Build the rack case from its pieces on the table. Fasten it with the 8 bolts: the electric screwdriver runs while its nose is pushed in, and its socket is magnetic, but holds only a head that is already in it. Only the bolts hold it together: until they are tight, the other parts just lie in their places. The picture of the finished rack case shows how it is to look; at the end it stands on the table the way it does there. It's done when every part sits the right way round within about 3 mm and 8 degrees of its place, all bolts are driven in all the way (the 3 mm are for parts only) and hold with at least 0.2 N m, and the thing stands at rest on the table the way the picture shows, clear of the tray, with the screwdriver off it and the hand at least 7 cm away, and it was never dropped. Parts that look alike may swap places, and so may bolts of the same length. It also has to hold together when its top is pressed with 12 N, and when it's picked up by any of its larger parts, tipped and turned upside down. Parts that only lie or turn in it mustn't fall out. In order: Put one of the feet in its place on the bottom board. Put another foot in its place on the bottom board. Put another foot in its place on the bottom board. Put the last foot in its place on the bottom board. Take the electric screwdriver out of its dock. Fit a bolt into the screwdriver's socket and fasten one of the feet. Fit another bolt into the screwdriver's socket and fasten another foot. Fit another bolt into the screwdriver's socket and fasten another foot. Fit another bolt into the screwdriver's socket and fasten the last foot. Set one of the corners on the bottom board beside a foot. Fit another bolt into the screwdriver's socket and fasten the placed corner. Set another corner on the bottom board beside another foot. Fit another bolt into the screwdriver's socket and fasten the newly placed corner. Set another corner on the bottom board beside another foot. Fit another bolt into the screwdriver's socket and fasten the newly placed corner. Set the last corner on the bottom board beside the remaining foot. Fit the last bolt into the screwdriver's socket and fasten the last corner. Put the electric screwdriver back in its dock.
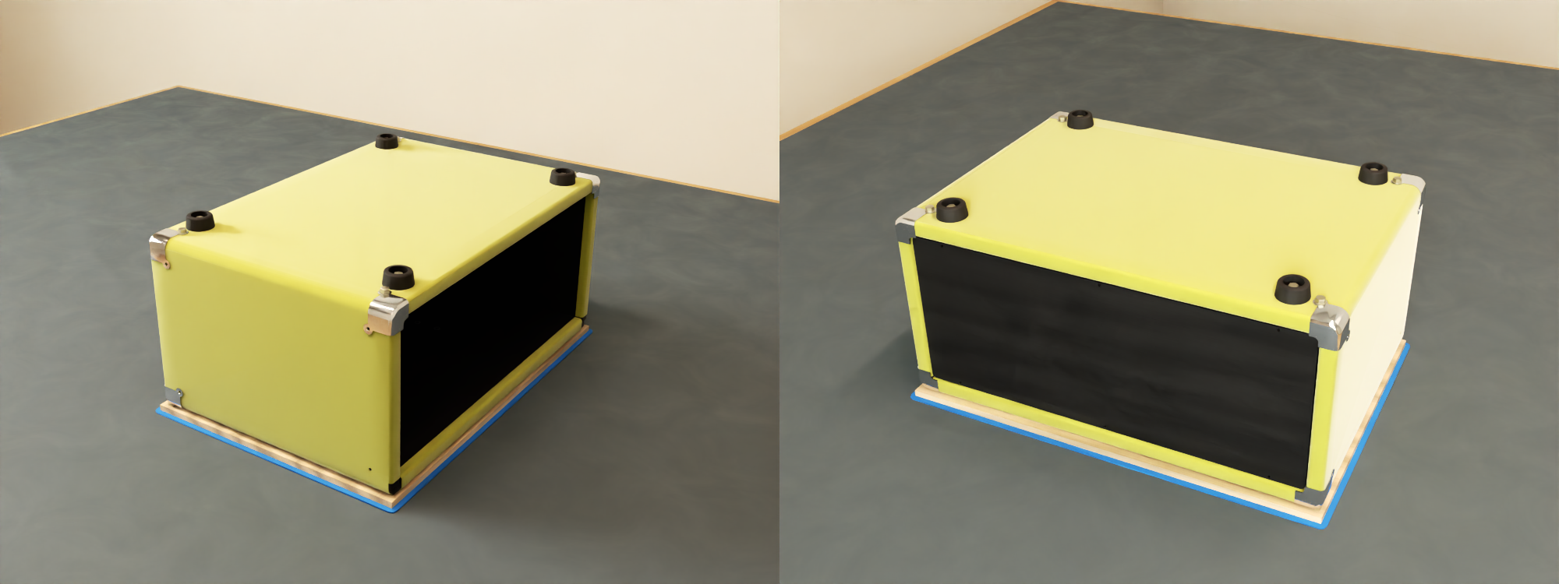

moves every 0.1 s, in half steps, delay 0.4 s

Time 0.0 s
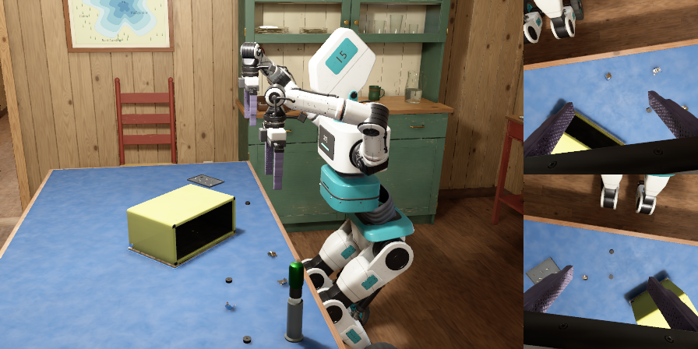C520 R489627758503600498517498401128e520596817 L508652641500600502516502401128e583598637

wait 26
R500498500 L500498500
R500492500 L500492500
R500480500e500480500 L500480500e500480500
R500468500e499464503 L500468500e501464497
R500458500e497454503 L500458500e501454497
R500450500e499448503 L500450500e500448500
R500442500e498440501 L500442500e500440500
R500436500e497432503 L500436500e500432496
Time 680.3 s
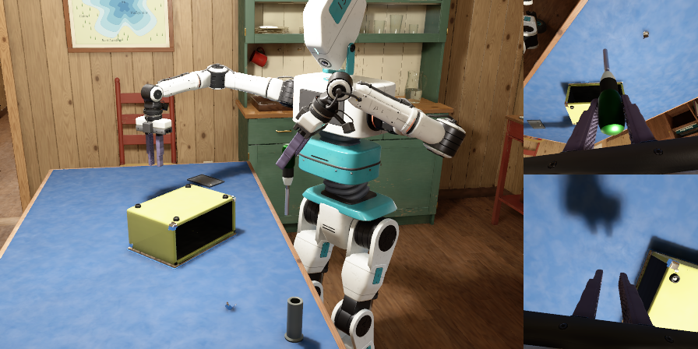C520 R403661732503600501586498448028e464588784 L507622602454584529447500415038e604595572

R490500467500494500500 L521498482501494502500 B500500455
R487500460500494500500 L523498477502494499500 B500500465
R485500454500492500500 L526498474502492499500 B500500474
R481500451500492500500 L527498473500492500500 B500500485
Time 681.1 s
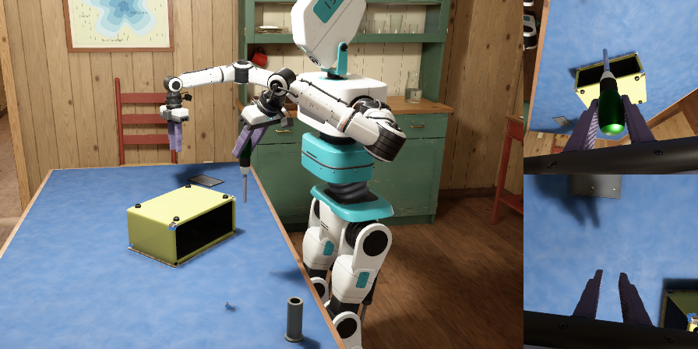C520 R413661770504600500572497430028e482588801 L485622620462584539429500429038e577596568

R498500494
R502500499500500500500
hold
R500500500
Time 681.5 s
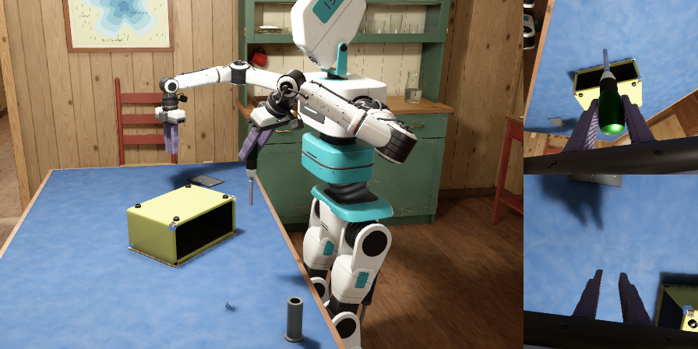C520 R410661761503600500575498434028e478587794 L490622615459584537434500425038e584597568

hold
R500500500
R500500500
hold
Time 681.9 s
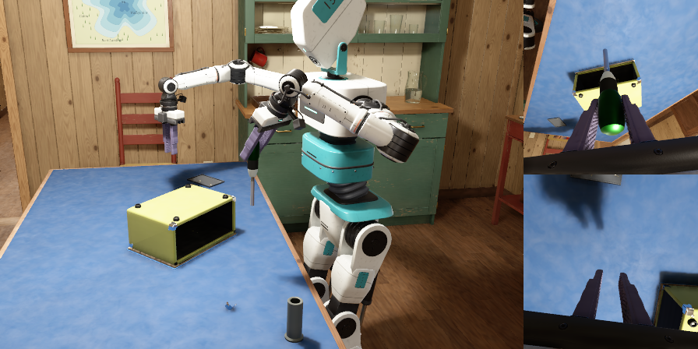C520 R410661761503600501576498435028e478586794 L490622615460584536433500425038e584596568

Re500516504
Re499530507
Re499532507
Re498532505
Re500532504
Re499532503
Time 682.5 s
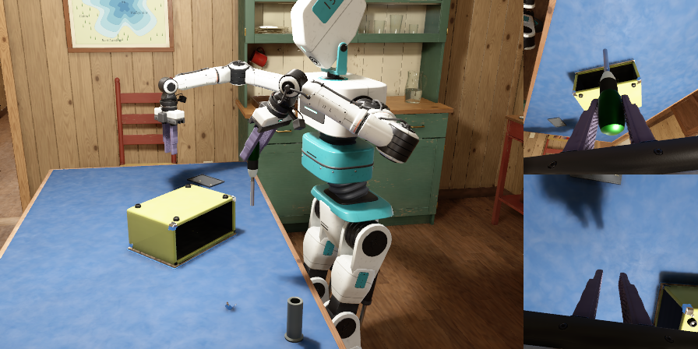C520 R410661760503600500576498435028e478590795 L490622615460584537433500425038e584596568

Re498532501
Re499530498
Re498532496 Le500502500
Re498530496
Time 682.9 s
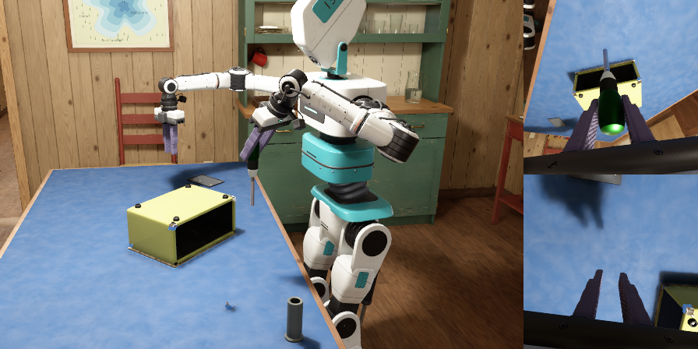C520 R410661761503600500576498435028e478597796 L490622615460584537433500425038e584596568

Le504492500
Re499510498
Le502494499
Re499504498
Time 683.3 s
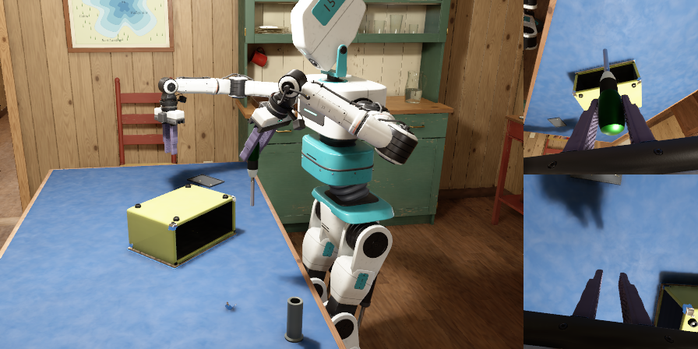C520 R410661761503600500576498435028e478603796 L490622615459584537433500425038e584597568

hold
hold
hold
hold
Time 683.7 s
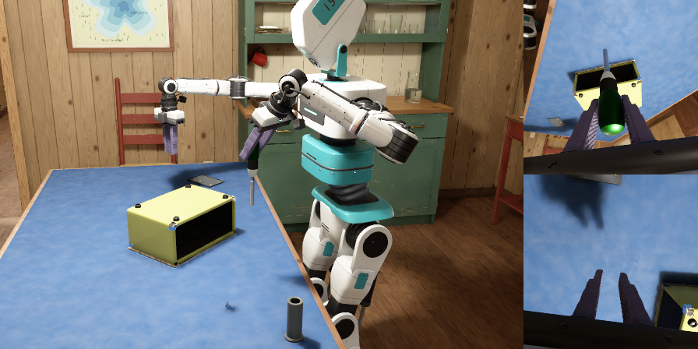C520 R410661761503600500576498435028e478603796 L490622615459584536433500425038e584596568

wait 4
R501500502500500500493
R503504507
R507512517
R512524532499502503504
R516534547497504503493
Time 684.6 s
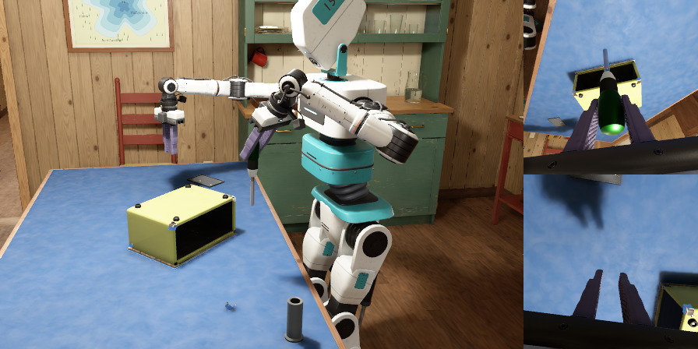C520 R410661761503600501576498435028e478604796 L490622615460584537433500425038e584597568

R520542561495504504500
R522548571495504504500
R522550576495506504500
R523548577495506504500
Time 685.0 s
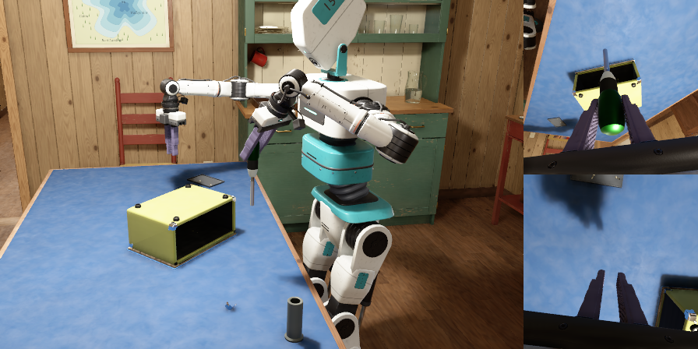C520 R412665766502600500575499434021e482606802 L490622615460584537433500425038e584597568

R525546578495506504495
R527546578495506504500
R526550576496506506500
R525554574494508507500
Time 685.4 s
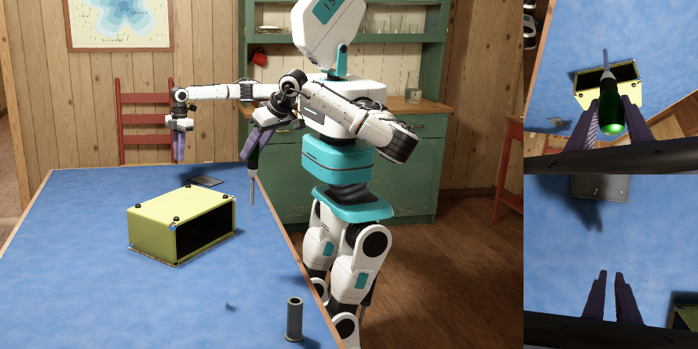C520 R417676782499600497572498431015e492609814 L490622615460584537433500425038e584597568

R524558570493508505500
R520560566493506505500
R517560554495506504500
R514556542495506504500
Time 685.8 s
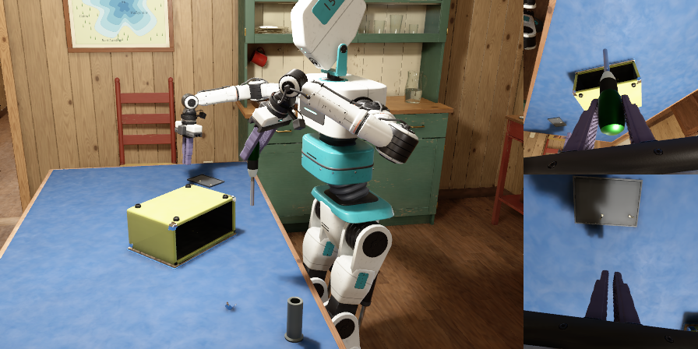C520 R422687799495600493569499428009e503609823 L490622615460584537433500425038e584597568

R509544526497504503500
R505530515499502503500
R503516507
R501506502
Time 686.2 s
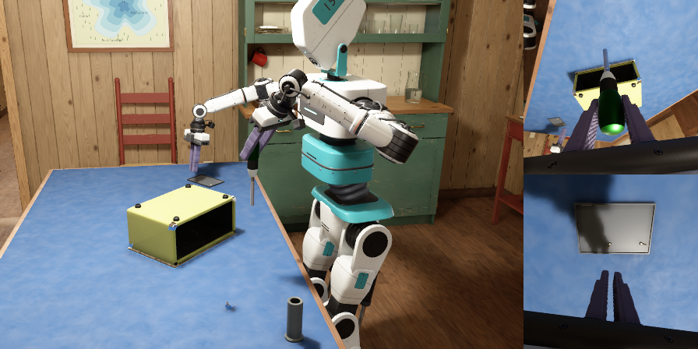C520 R427700812491599489565498424009e507610826 L490622615460584537433500425038e584597568

hold
hold
hold
hold
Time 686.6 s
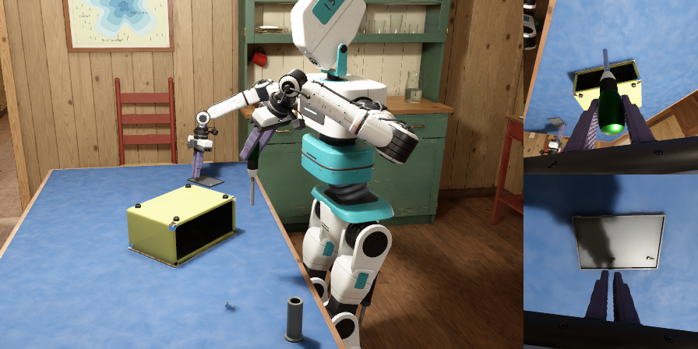C520 R428705815489599488564498424009e507611826 L490622615460584536433500425038e584597568

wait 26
R501502502500504500500
R503508503500508500500
R505514507500510500500
R506518508500510500500
R505520507501510502500
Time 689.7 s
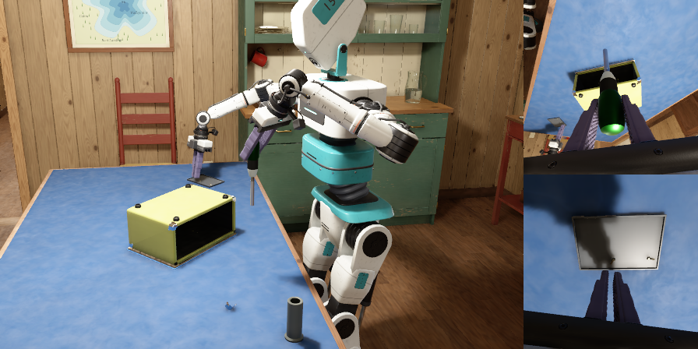C520 R428706815489599488564498423009e507611826 L490622615460584536433500425038e584597568

R504520505501508502500
R502514504498504501500
R500510500
hold
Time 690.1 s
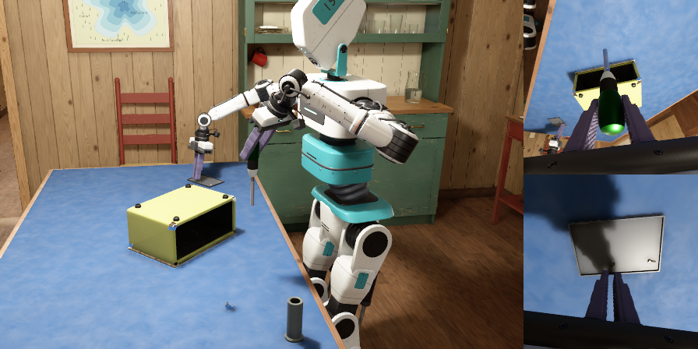C520 R429709816488599489558498419009e508612826 L490622615460584537433500425038e584597568

hold
R500506500502500499497
hold
R500506500500500500500
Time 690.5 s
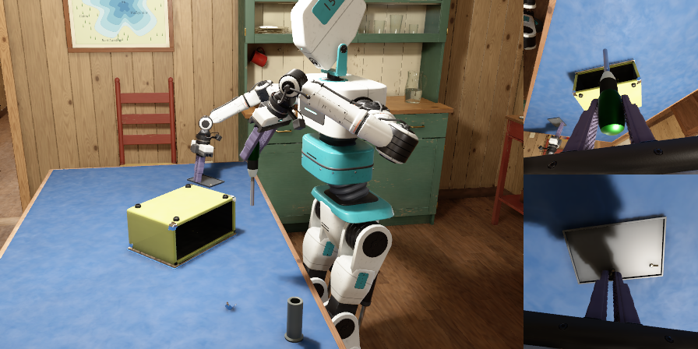C520 R429711817487599489556498417009e508612826 L490622615460584537433500425038e584597568

R497506503500500500497
hold
hold
R497506503501500502505
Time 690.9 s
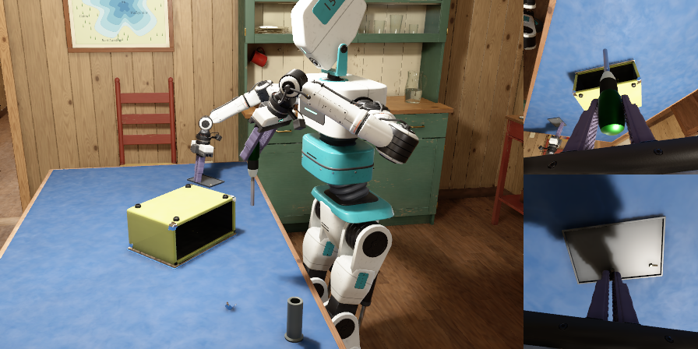C520 R429711817488599489556498417003e508612826 L490622615460584537433500425038e584597568

hold
hold
hold
hold
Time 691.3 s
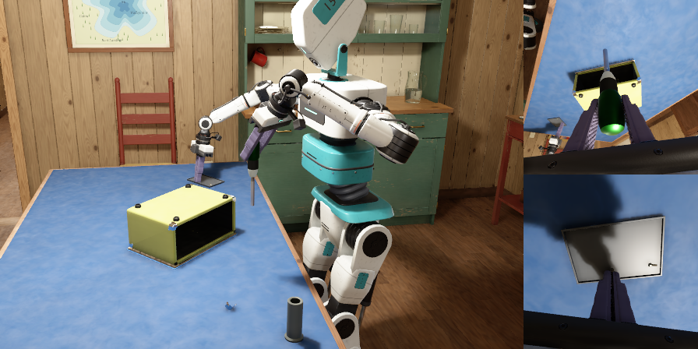C520 R429711817488599489556497417002e508612826 L490622615460584537433500425038e584597568

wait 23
R498502501 L495498504
R498494501 L487496510500498500500
R500482496499504498500 L470494517
R502468484495510498500 L455490526500496500500
R502458464488516497500 L439486535500492500500
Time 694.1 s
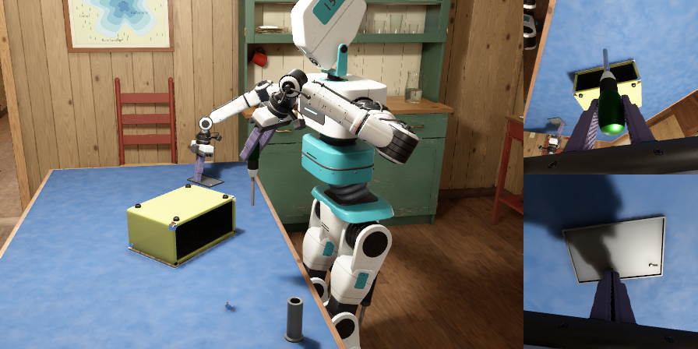C520 R429711817487599489556498417002e508612826 L490622615460584537433500425038e583597568

R504452444480522494500 L426482545500490500500
R505452426476528491500 L417478551500490500500
R504452413476532489500 L417478551498490501500
R505454406473532488500 L419478550499490503500e420474537
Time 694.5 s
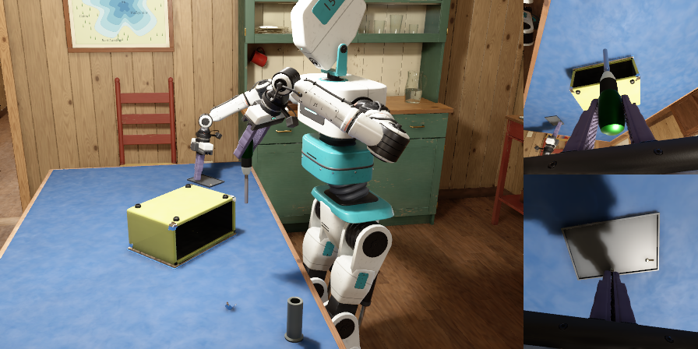C520 R429706814488598487551495414002e509610827 L482620620459584536435501424038e572595569

R506456404474532485500e495492498 L417478549501490502500
R505458402474530485500 L417482549501488502500
R503460401477528486500 L417494549501486502500
R505462402478526485500 L423506544501486502500
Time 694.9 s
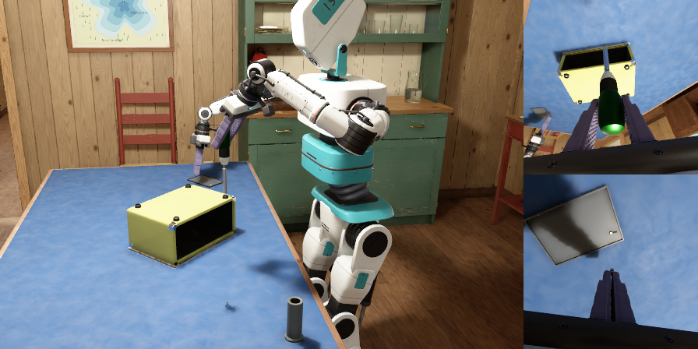C520 R430696798490596473530477408002e510608828 L464616631457585532441501419038e552591576

R505458402478526484500 L436514534499488503500
R507458401478526484500 L454518524499490503500
R507460401479524483500 L471520515501494502500
R507460401479524481500 L485514506501496502500
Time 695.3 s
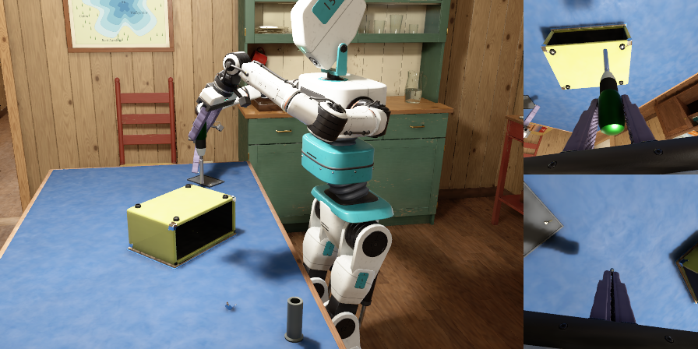C520 R431687777492590458506458409002e508607827 L446614641455585529449501414038e536586587

R506462399479524481500e475504482 L494506502
R506464399479522481500 L501500502
R507466401480522480500
R507468401480522478500
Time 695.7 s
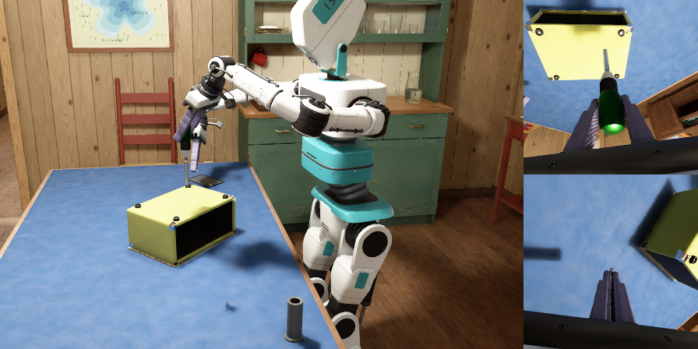C520 R433678755494584446482445418002e504609824 L436619646452584525454501411038e531587591

R505466400480522478500
R506466399481520476500
R506466399481520476500e465508465
R505468400481520476500
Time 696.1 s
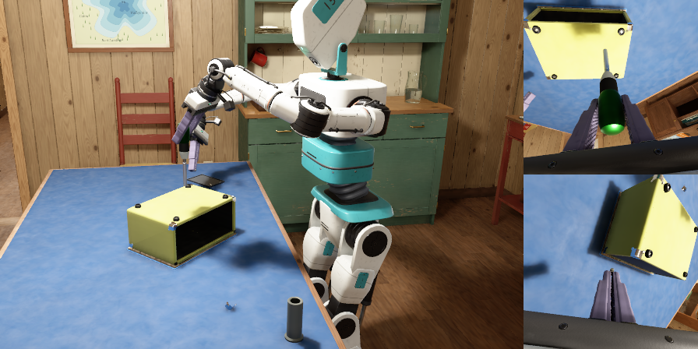C520 R435671733496575435460439432002e498611819 L436619646452584525455500411038e531587591

R507470401480518474500
R509474400480518474500
R509476400481518471500
R506480399481518471500e468512451
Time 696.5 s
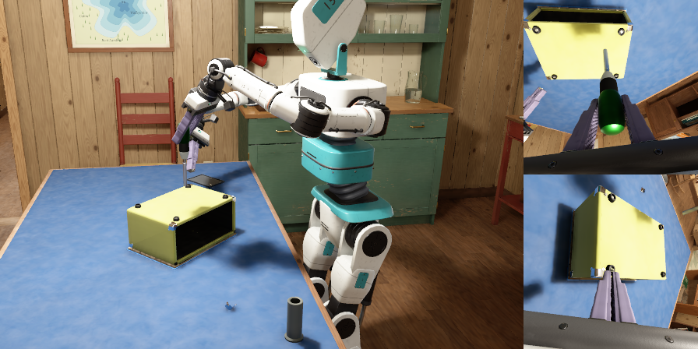C520 R436664711498566425439440449002e490614811 L436619646452584525455500411038e531587591

R506482397480518469500
R507486397479516468500
R508492398481514467500
R506500399480514465500
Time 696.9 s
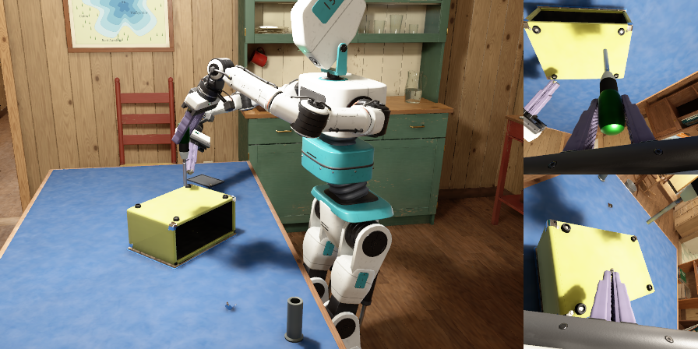C520 R439659689501555416421449466002e483617800 L436619646452584525455500411038e531587591

R507510401480514463500
R508522412480514463500
R504530429481512467500
R503532446486508473500e509542450
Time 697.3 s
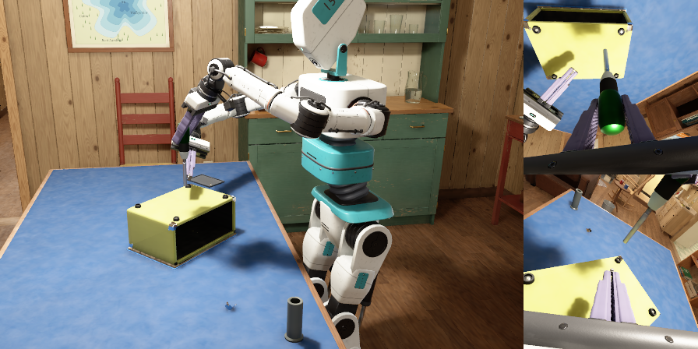C520 R440657668503543410408465481002e478622789 L436619646452584525455500411038e531587591

R503526466492504482500
R502518484495502489500
R500508496
hold
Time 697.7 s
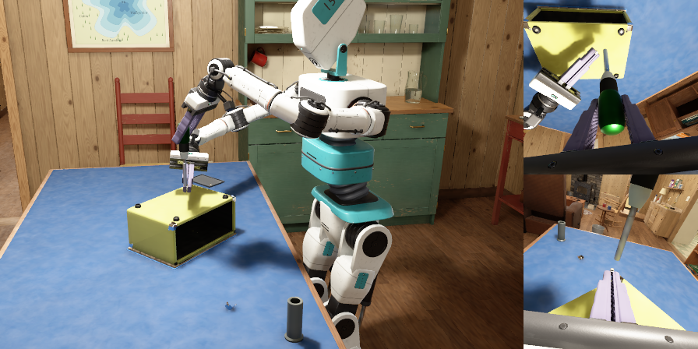C520 R442662647504527404400493494002e478635771 L436619646452584525455500411038e531587591

hold
hold
hold
hold
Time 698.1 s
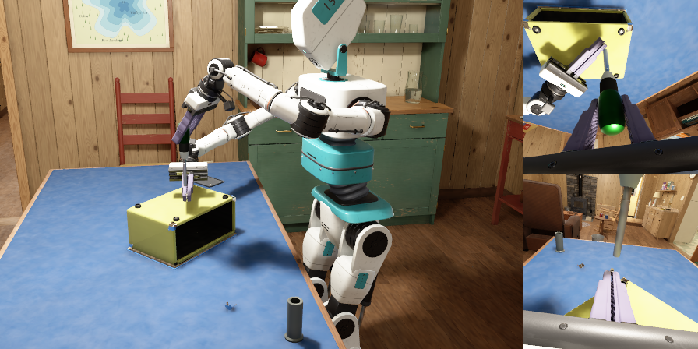C520 R443665644505524403400500495002e479637769 L436619646452584525454500411038e531587591

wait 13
L500500500
L502508499
L502518499
L502524499
L502524499
L504520498
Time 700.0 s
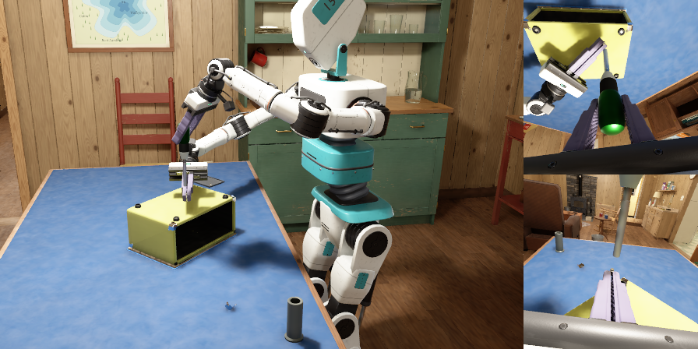C520 R443665644505524403400500495002e479637769 L436620646452584525454500411038e531588591

R500498500 L502514499
L502508499
L500510500
L502512499
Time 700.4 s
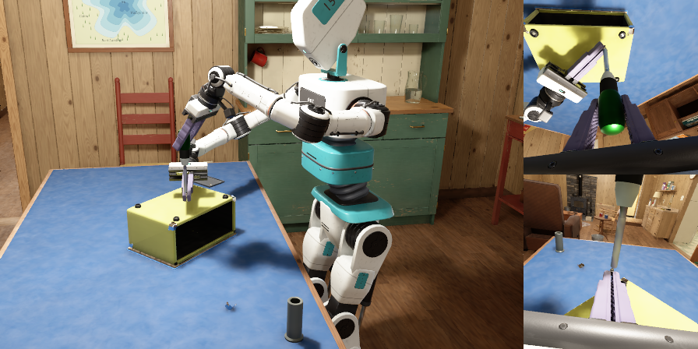C520 R443665644505524403400500495002e479637769 L436625646452584525455500411038e532591590

L502514499
L502514499
L500514500
hold
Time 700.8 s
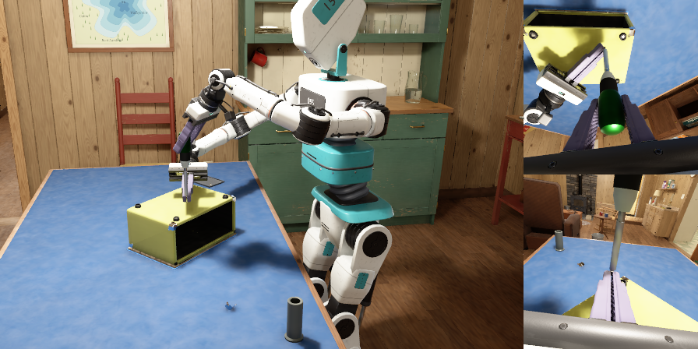C520 R442666644505525403400500495002e479637769 L436627646452584525454501411038e532592589

R502494499498500501490
hold
hold
hold
